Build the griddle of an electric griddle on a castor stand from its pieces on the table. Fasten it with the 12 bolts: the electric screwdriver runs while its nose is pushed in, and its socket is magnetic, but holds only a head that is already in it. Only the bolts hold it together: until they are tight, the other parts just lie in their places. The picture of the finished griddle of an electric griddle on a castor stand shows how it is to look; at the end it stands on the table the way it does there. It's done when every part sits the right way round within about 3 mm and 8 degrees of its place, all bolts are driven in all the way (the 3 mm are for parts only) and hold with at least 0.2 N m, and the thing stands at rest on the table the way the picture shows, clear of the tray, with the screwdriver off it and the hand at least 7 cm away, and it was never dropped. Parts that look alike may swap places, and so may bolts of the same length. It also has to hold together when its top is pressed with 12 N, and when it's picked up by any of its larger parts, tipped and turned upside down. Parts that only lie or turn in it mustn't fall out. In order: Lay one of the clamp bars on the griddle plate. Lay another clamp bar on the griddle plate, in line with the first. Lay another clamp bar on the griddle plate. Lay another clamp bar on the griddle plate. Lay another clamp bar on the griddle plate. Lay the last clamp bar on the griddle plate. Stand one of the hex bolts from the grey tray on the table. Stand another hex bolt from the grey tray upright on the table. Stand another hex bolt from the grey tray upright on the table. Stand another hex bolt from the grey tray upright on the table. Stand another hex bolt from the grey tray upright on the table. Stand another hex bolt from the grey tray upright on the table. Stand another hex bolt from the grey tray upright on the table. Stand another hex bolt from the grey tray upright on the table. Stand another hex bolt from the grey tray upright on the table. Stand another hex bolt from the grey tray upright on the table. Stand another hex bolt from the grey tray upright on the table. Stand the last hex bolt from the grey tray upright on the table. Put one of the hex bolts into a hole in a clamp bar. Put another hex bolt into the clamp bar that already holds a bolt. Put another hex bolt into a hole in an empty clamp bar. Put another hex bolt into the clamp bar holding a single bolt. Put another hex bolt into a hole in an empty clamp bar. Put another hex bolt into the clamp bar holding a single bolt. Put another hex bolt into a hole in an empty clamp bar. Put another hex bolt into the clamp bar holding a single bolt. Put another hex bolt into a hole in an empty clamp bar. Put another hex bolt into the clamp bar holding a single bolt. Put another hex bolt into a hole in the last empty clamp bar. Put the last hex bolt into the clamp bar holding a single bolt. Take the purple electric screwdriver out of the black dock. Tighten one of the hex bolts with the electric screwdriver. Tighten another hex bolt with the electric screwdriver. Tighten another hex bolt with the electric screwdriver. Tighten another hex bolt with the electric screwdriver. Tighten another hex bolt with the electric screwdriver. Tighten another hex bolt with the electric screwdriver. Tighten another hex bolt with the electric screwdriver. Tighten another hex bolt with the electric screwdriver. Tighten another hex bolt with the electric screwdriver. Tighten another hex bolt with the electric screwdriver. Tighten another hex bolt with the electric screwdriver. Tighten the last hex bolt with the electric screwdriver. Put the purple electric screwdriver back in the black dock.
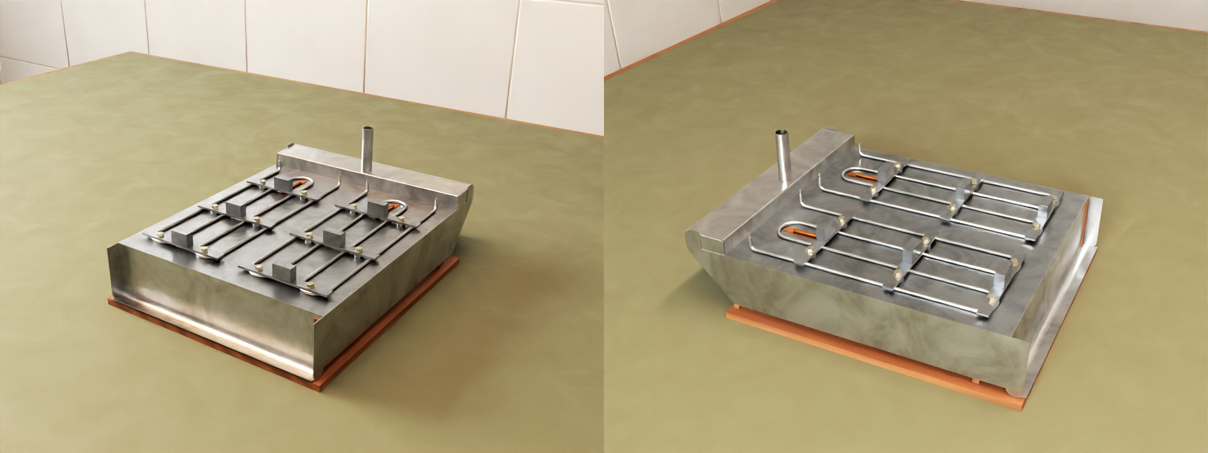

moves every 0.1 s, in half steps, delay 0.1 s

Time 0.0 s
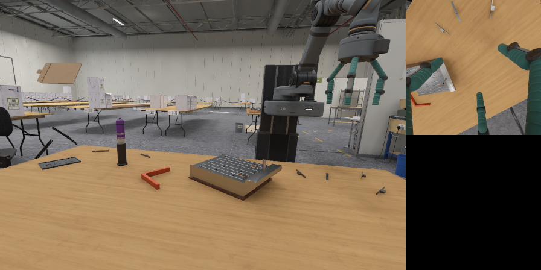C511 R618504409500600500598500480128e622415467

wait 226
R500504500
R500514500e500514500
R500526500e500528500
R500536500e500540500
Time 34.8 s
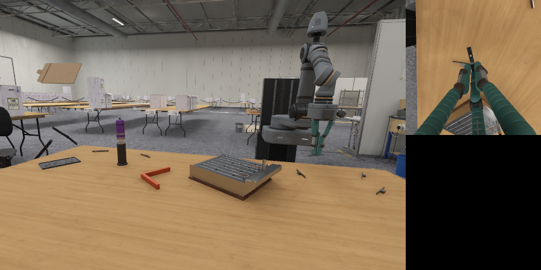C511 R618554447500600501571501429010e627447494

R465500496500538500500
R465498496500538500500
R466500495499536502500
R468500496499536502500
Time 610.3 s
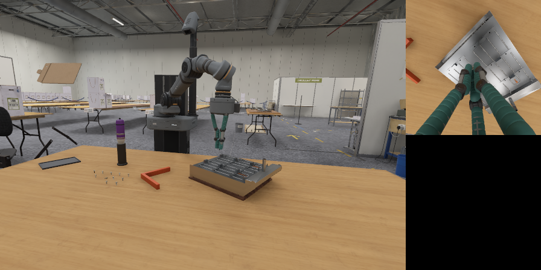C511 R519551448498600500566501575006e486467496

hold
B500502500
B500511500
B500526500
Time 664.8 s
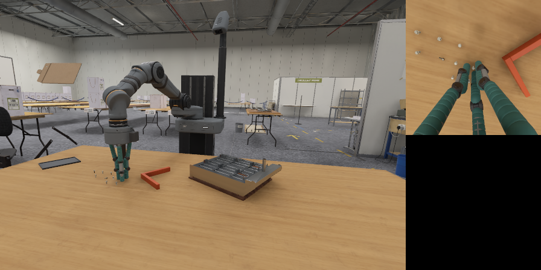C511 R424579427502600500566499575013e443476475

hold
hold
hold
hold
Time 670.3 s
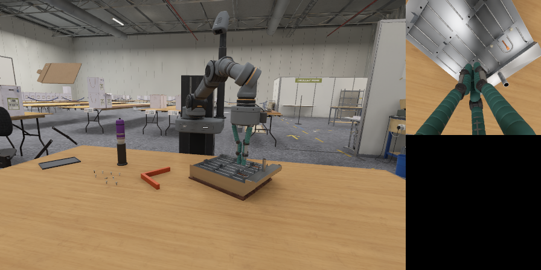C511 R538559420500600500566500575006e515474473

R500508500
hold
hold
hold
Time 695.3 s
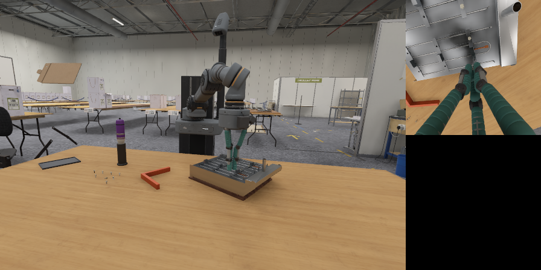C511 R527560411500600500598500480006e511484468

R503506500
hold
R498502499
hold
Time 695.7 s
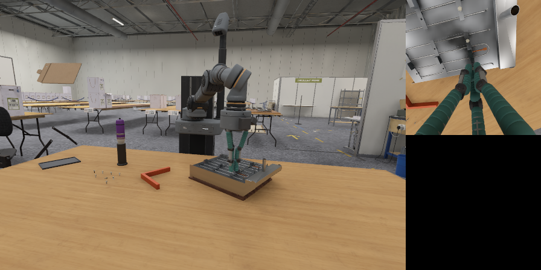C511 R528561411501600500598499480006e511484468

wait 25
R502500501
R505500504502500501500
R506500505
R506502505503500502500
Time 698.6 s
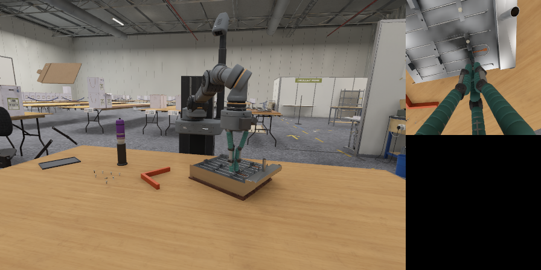C511 R528561411500600501598500480006e511485468

R506504505
R503508502
R500510500
R500508500
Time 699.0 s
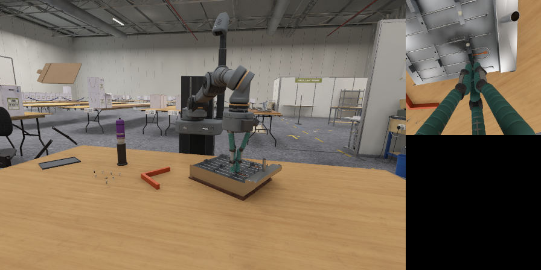C511 R529562412499600502598501480006e512486467

hold
hold
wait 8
R500502500
R500504500
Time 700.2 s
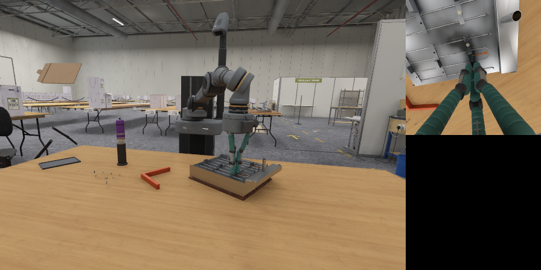C511 R529563412499600502598501480006e512486467

R500504500
R500504500
hold
R500500500
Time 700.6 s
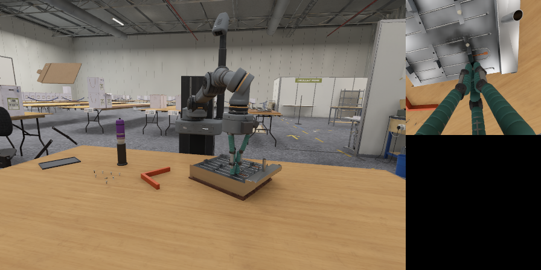C511 R529563412499600502598501480006e512486467

hold
hold
hold
hold
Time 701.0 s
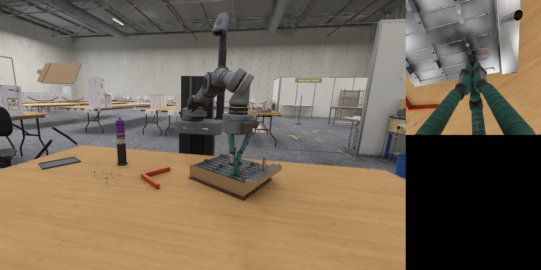C511 R529563412499600502598501480006e512486467

hold
hold
hold
hold
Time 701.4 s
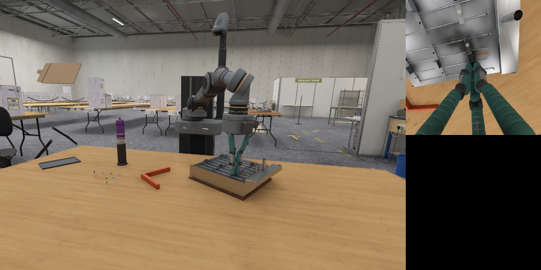C511 R529563412499600502598501480006e512486467

hold
hold
hold
R497500500501500498500
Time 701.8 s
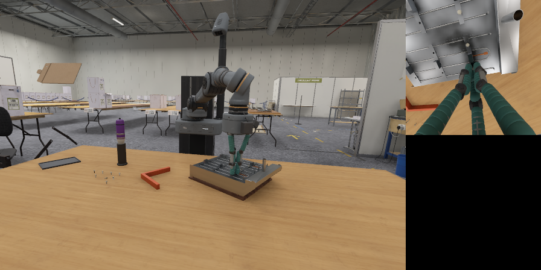C511 R529563412499600502598501480006e512486467

hold
hold
hold
hold
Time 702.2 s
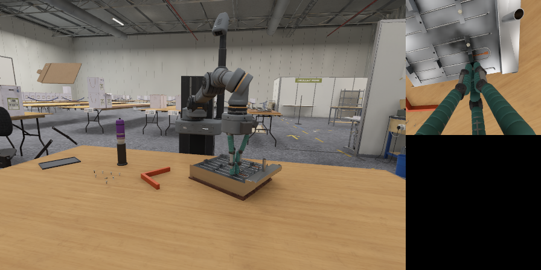C511 R529563412500600502598500480006e512486467

hold
hold
hold
hold
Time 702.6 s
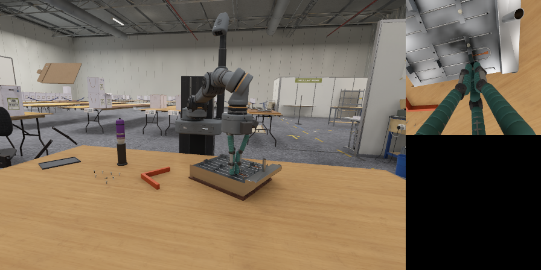C511 R529563412500600502598500480006e512486467

hold
hold
R500502500
R500506500
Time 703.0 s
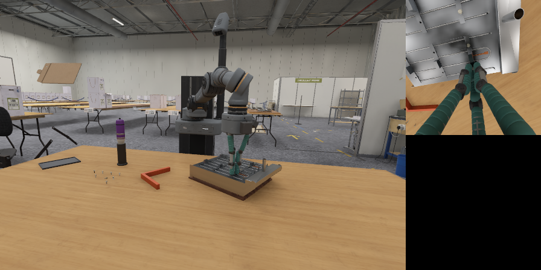C511 R529563412500600502598500480006e512486467

R500508500
R500508500e502506501
R500504500
R500500500
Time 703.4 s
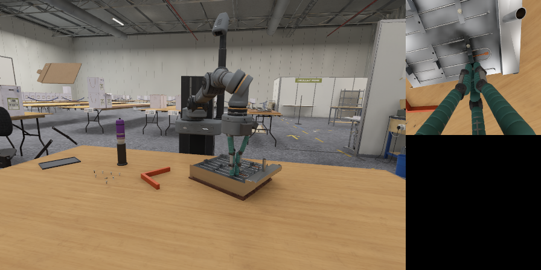C511 R529564412500600502598500480006e512487467

hold
hold
hold
hold
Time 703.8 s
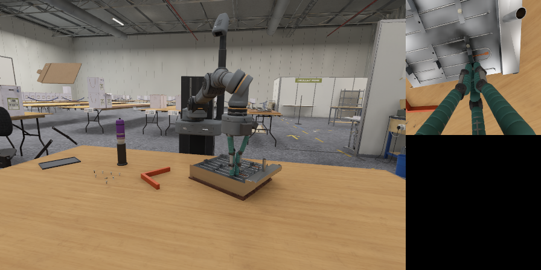C511 R529564412500600502598500480006e512487467

hold
hold
hold
hold
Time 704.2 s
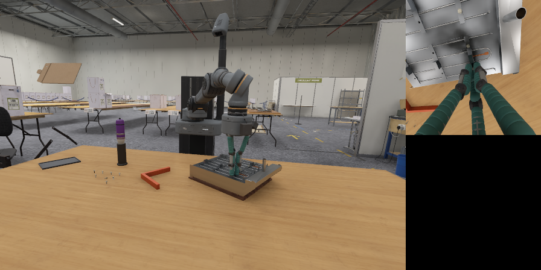C511 R529564412500600502598500480006e512487467

hold
hold
hold
R500500500500500500514
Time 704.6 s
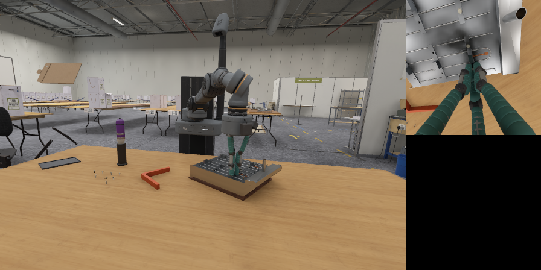C511 R529564412500600502598500480006e512487467

R500500500500500500506
R500500500
hold
R500500500
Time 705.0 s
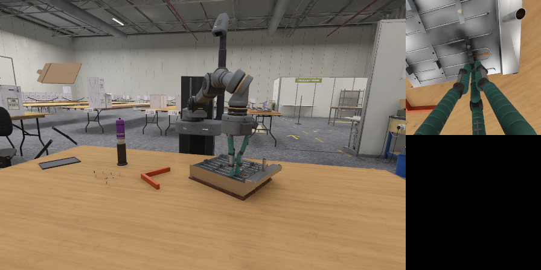C511 R529564412500600502598500480012e512487467

R500496500
R500490500500500500522
R500482500
R500478500
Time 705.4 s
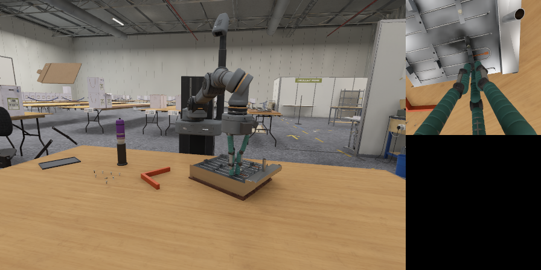C511 R529563412500600502598500480017e512487467

R500480500
R500486500
hold
R500498500
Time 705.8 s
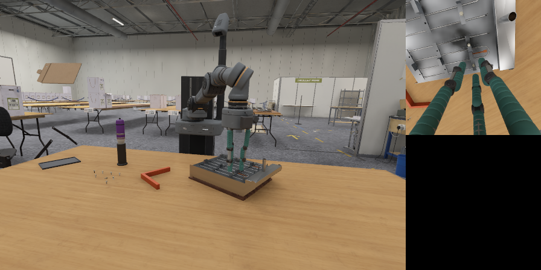C511 R529559412500600502598500480034e512487467

hold
hold
hold
hold
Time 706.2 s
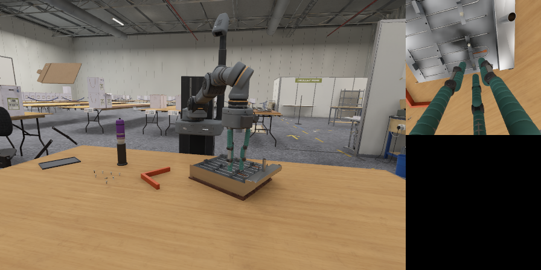C511 R529559412500600502598500480034e512487467

hold
hold
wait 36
R500498500
R499492502
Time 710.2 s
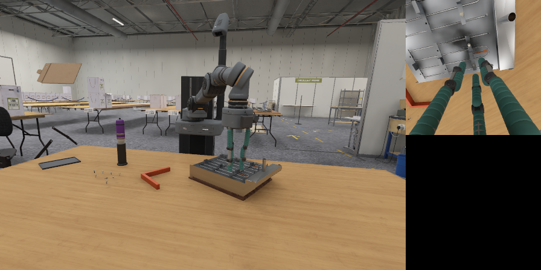C511 R529559412500600502598500480034e512487467

R496486502
R490482503
R476484505
R457492510
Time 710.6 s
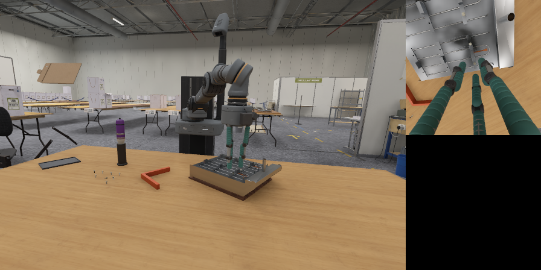C511 R527556412500600502598500480034e510484468

R439498514
R421498518
R410498523
R402498524
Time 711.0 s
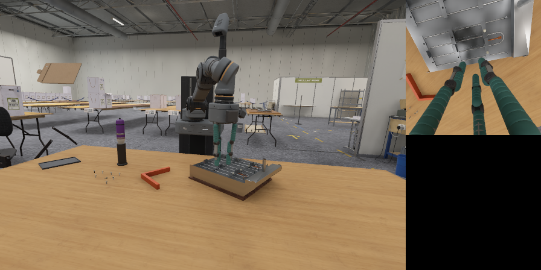C511 R512555416500600502598500480034e500471473

R399498524500500500500
R399498524
R402500524
R402500524
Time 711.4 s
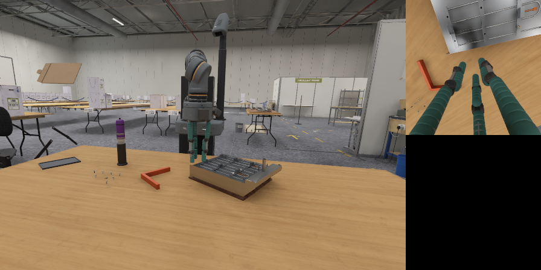C511 R491555421500600501598500480034e486464477

R402500524500500500500
R401500526
R401500526
R402500524
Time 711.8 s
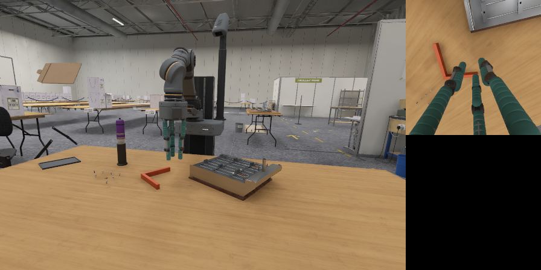C511 R469555427501600501598500480034e474460481

R402502524
R402500524
R402500524
R399500524499502502500
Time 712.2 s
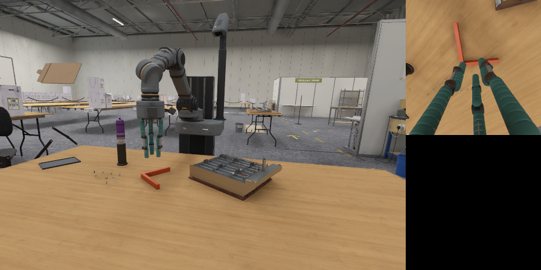C511 R447555432501600501598500480034e461460484

R402500524
R406500522
R416506519500500500500
R434518515
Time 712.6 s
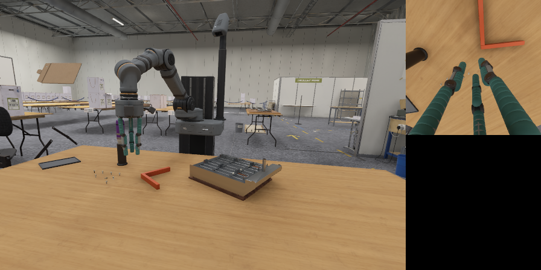C511 R426555437500600500598500480034e448461487

R452530511
R472546507
R486554502
R494552501
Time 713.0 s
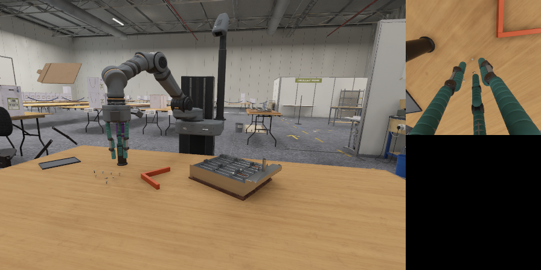C511 R417563439501600501598499480034e442466485

R499542502
R500530500
R500522500
R500512500
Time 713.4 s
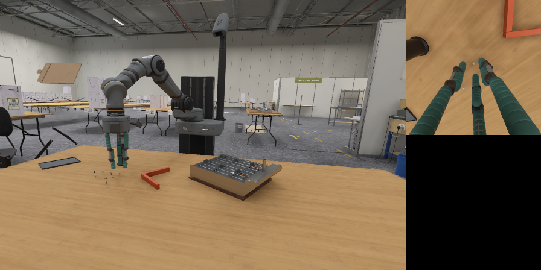C511 R416572439500600501598500480034e441469483

R500506500
hold
hold
hold
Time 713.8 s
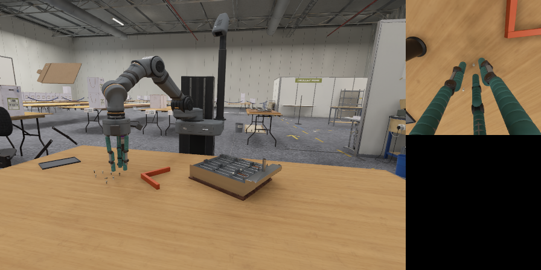C511 R416573439500600500598500480034e441469483

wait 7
R501502498500500500481
R501504498499500502500
R500508497
R498512499499500502500
R498514499500500503500
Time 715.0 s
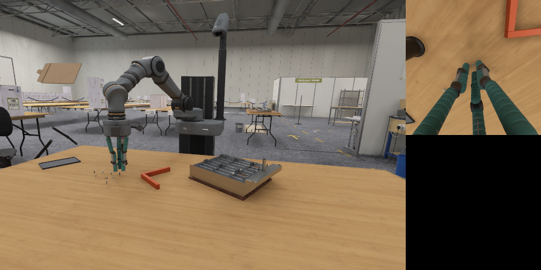C511 R416575439499600500598501480015e442469483

R498516499
R500516497
R500512500
R500508500
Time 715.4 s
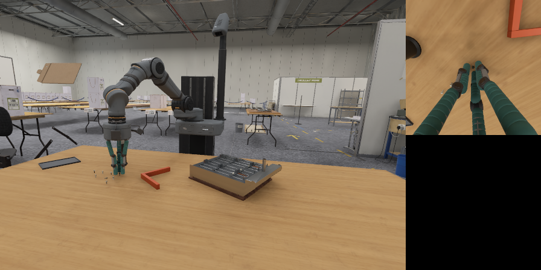C511 R416578439498600500598502480015e441471481

R500506500
hold
hold
hold
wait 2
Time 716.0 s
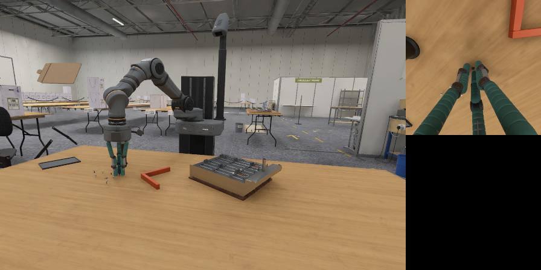C511 R416579439498600500598502480015e441471481

hold
hold
hold
R500500500500500500485
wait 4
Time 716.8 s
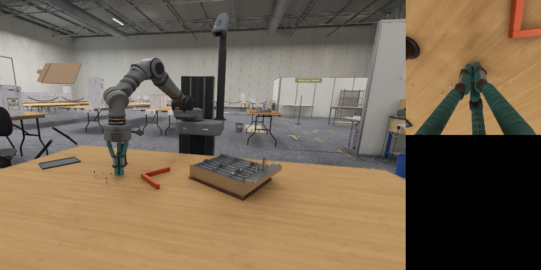C511 R416579439498600500598502480006e441471481

hold
hold
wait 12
R500496500
R500490500
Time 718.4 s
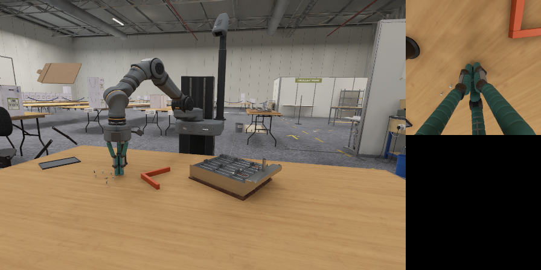C511 R416579439498600500598502480006e441471481

R500482500
R500474500
R503470500
R511470498
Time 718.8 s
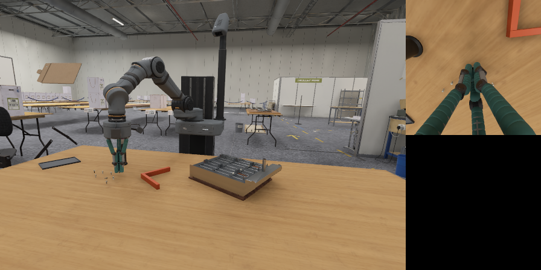C511 R416575439498600500598502480006e442469482

R528478496
R546488492
R567492490
R585490486
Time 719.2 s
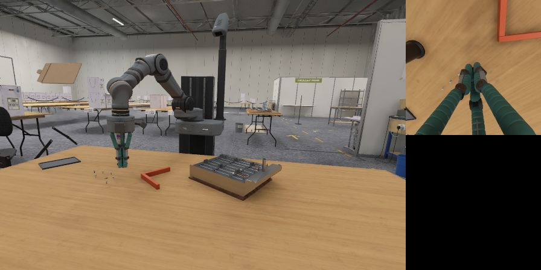C511 R424570438498600500598502480006e449465483

R598488483
R602486484501500498500
R604488485
R602488487
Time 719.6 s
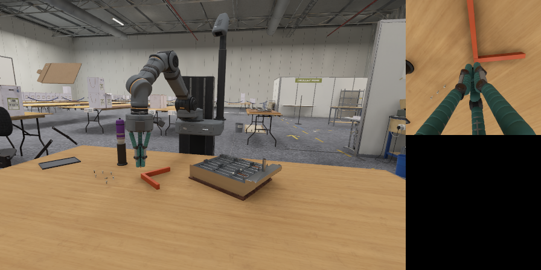C511 R445567434498600500598502480006e463462482

R604490485
R603488482
R603488482500500497500
R602488484
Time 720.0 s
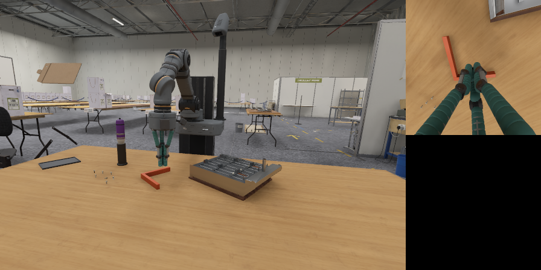C511 R468564431499600500598501480006e477461481

R604488485
R605486484
R603486482
R600488483
